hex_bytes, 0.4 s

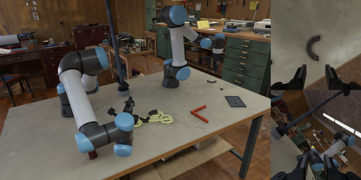R -68 480 845, 8 -25 96, 45 -85 -26, 30. L 640 574 1486, -1 100 0, 19 0 98, 37. Camera 1445, -3 44 90, 100 7 0

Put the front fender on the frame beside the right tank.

800800800800800800A6C7C27EE8E0808801468A15
